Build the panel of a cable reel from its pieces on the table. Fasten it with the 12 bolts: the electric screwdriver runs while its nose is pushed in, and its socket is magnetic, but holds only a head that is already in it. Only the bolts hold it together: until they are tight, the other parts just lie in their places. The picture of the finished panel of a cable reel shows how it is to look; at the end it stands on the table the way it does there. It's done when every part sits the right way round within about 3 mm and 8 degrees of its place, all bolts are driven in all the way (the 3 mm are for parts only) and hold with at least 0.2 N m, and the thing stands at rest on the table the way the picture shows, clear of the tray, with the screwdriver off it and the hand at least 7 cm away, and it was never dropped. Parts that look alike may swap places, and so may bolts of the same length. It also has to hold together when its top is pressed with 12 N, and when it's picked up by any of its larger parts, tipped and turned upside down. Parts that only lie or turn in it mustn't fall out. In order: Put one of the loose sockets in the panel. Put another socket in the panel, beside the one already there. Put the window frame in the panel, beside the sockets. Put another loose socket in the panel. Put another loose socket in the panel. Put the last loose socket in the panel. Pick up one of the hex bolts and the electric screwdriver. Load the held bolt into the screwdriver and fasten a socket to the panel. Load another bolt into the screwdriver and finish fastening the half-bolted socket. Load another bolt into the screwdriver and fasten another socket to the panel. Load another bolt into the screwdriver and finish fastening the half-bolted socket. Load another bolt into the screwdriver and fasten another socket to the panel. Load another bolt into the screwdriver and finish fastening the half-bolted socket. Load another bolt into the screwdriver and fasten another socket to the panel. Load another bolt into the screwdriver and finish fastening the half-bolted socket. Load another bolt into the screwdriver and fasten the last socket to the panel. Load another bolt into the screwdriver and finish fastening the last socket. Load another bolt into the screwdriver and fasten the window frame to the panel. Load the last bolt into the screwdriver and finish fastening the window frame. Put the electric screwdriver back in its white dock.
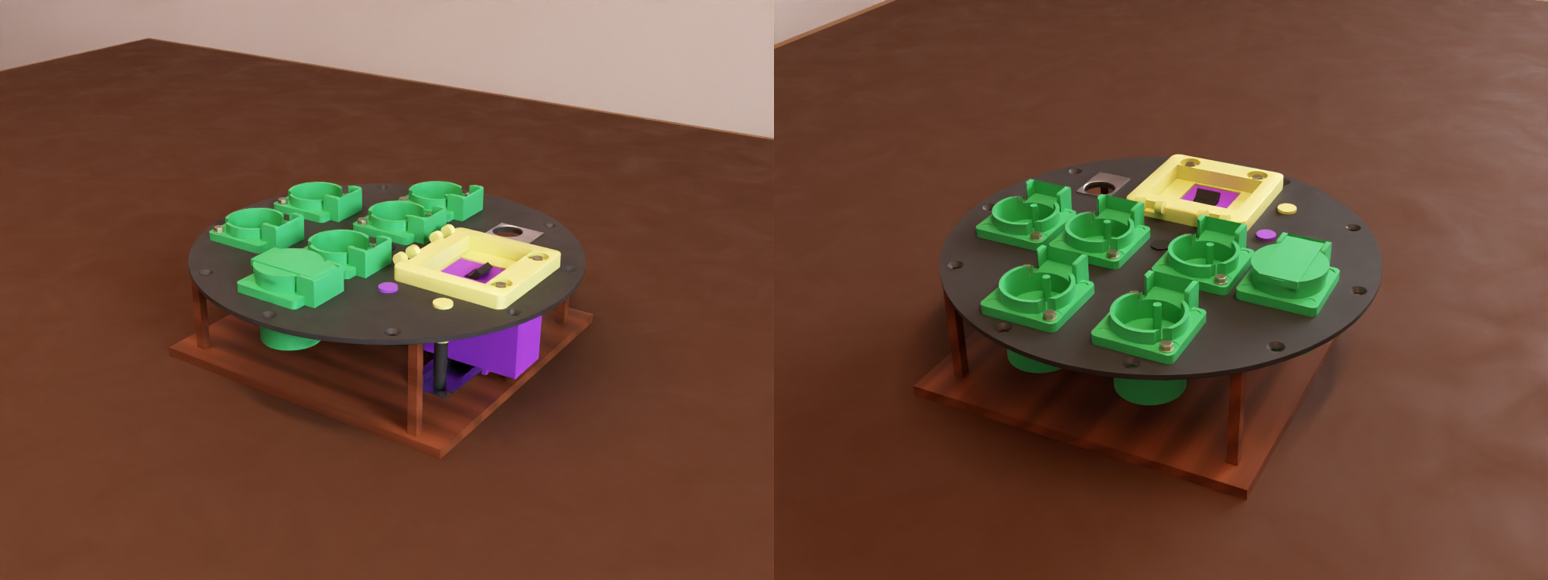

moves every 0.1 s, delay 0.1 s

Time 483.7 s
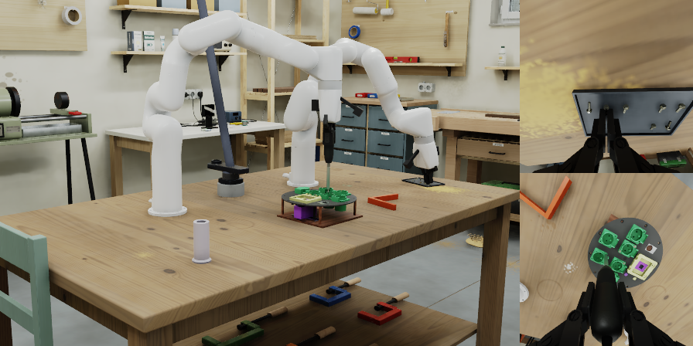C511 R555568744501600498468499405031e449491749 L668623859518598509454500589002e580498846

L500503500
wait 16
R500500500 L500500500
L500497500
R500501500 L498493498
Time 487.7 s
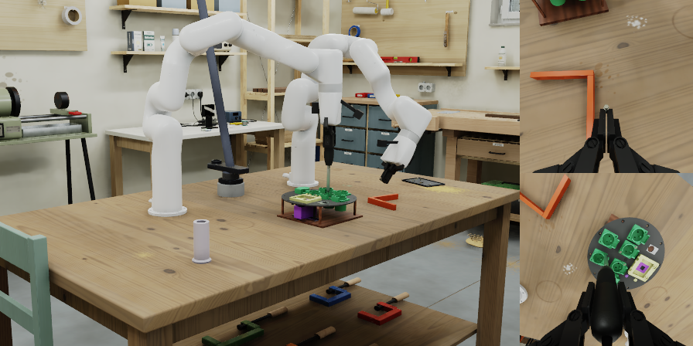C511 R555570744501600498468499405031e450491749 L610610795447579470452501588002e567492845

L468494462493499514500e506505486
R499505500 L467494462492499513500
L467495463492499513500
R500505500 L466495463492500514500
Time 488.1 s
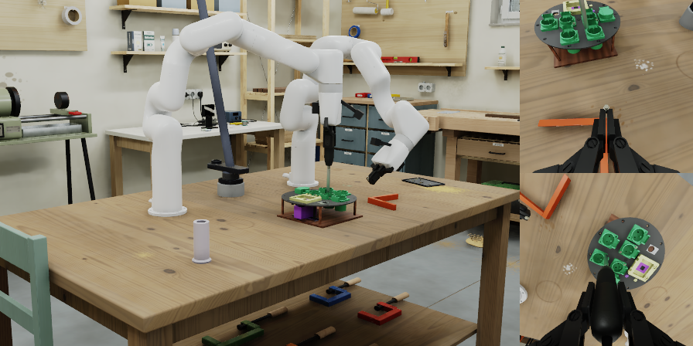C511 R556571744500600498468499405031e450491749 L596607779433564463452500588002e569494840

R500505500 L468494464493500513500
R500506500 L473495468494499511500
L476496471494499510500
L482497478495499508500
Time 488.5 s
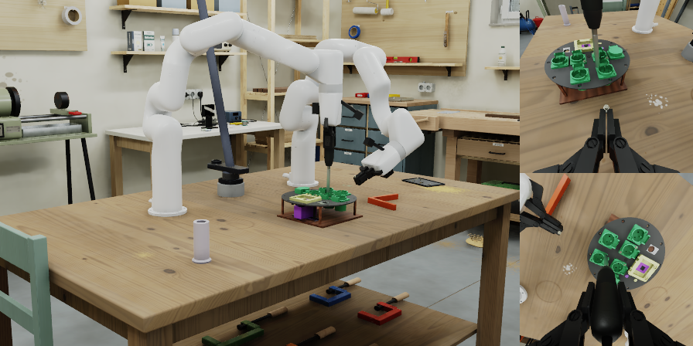C511 R556571744500600498468499405031e450491749 L582605764422547458452500588002e572497835

R499506500 L488498485497499505500
L493499492498499503500
hold
hold
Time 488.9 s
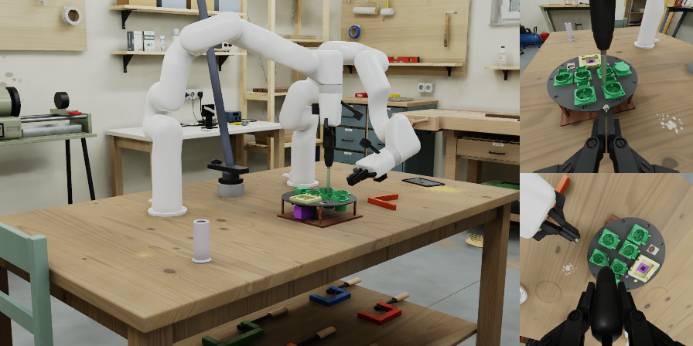C511 R556571744501600498468499405031e450491749 L576604757419538454451500587002e574499832

R499506500 L500500500
hold
hold
hold
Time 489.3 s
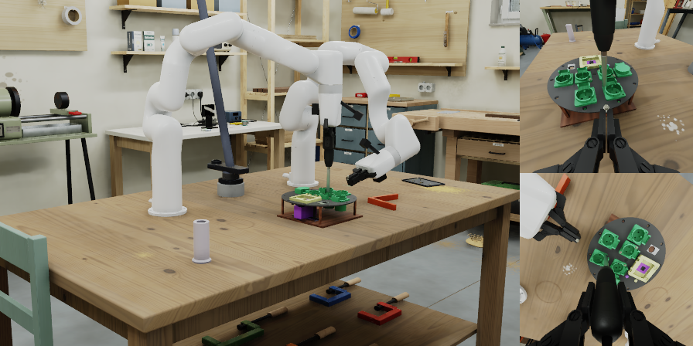C511 R555571744501600498468499405031e450491749 L576604757419537454451500587002e574499832

hold
R500506500
hold
hold
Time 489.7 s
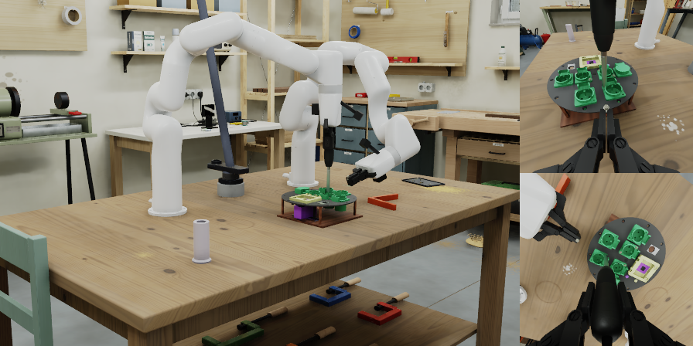C511 R555572744501600498468499405031e450491749 L576604757419537454451500587002e574499832

hold
hold
hold
hold
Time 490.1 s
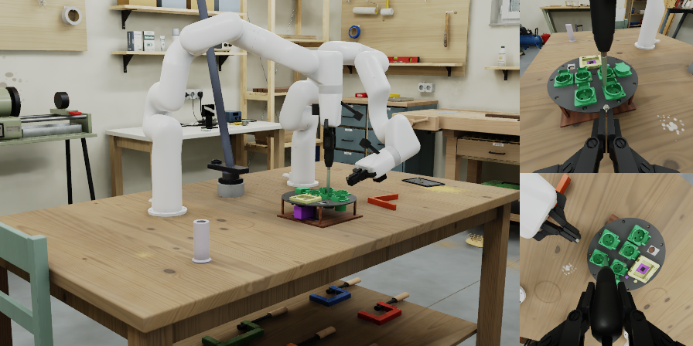C511 R556572744501600498469499405031e450491749 L576604757419537454451500587002e574499832

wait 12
R499505500
R499504500
R499502500
R500500500
R500499500500499500500
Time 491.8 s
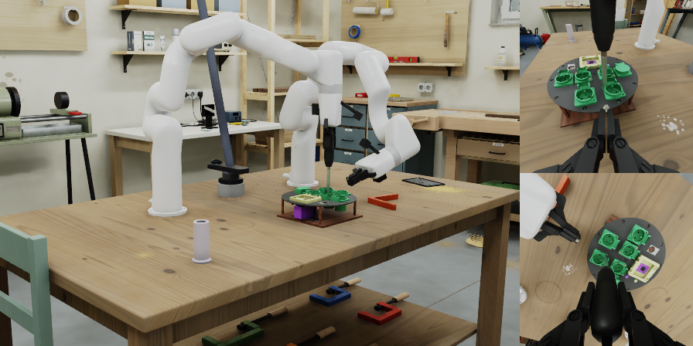C511 R556571744501600498468499405031e450491749 L576604757419537454451500587002e574499832

R500500500500498500500
R499499500500497500500
R499497500500497500500
R500495500
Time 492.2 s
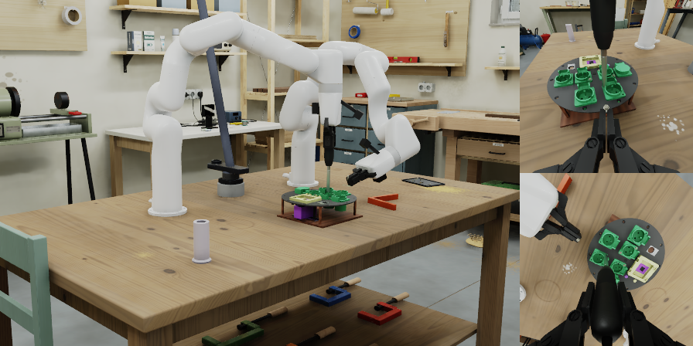C511 R555571744501600498471499404031e450491749 L576604757419537454451500587002e574499832

R500492500
R500490500
R499492501
R497494501
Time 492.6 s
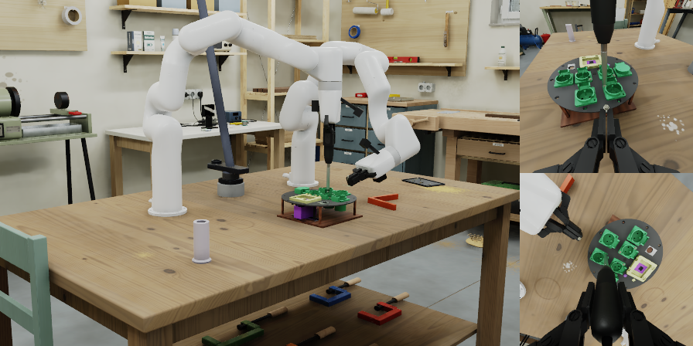C511 R555568744501600499472499404031e449491749 L576604757419537454451500587002e574499832

R497495502
R497496501
hold
hold
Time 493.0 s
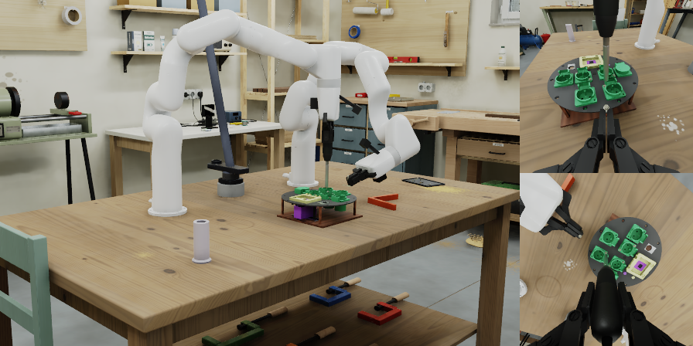C511 R554567745501600498472499404031e448490748 L576604757419537454451500587002e574499832

hold
hold
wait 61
R500496501
R503492502500501500500
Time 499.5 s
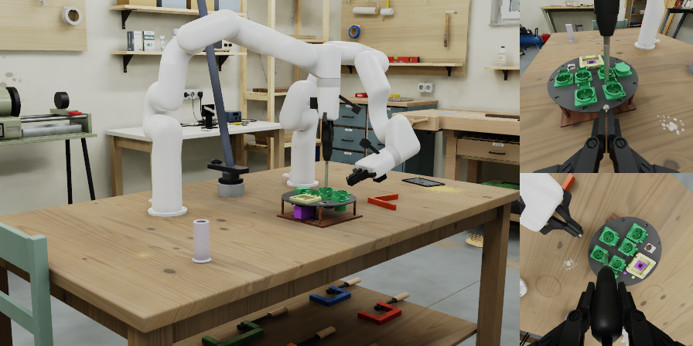C511 R554567745501600499472499404031e448490748 L576604757419537454451500587002e574499832

R507488505500503500500
R511488507500504500500e510504510
R515488511500506500500
R519487514500508500500
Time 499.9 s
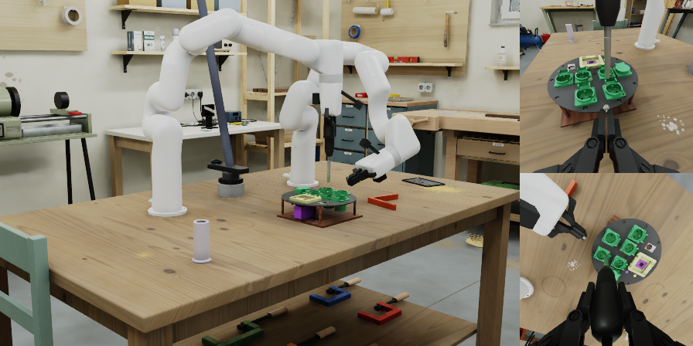C511 R557563747501600499468499405031e450491750 L576604757419537454451500587002e574499832

R522488515499509500500
R523489514500509500500
R520491513500508500500
R516492510500507500500
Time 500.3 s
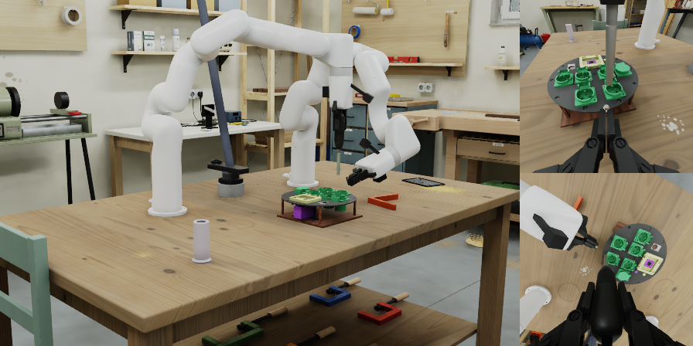C511 R566558753500600498457499410031e459496755 L576604757419537454451500587002e574499832

R511494508500505500500
R507496504
hold
R501499501
